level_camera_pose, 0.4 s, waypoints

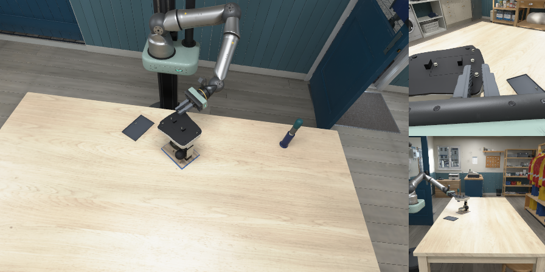R -38 811 698, -75 19 -63, -65 -1 76, 15. Base. Camera 1788, 8 82 57, 100 -9 0
R491703424425519437435499576015 B500500500

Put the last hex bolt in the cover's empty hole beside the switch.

R489697425425523438437504577022
